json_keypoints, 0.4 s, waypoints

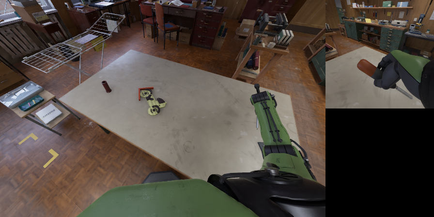R 506 -671 889, 44 -22 -87, -27 -96 11, 29, tips 15 25 124, 24 69 125, 6 69 125, -10 43 56. Base. Head -5 54. Camera 124 -7 1448, 59 -5 -81, -9 -100 0
{"arm": {"points": [453.1, -643.8, 992.8, 512.8, -647.5, 886.0, 499.7, -693.9, 891.3], "thumb": [15.0, 25.4, 124.0], "index": [23.7, 68.9, 125.4], "middle": [6.0, 68.9, 125.4], "ring": [-9.8, 42.8, 56.1]}, "base": [0.0, 0.0, 0.000], "head": [-0.086, 0.941]}

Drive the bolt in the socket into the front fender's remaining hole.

{"arm": {"points": [456.7, -635.6, 1005.5, 535.9, -642.0, 914.0, 532.0, -675.2, 919.2], "thumb": [18.1, 53.0, 114.2], "index": [21.8, 53.4, 121.1], "middle": [5.7, 55.0, 119.8], "ring": [-9.8, 42.9, 56.1]}, "base": [0.0, 0.0, -0.001]}
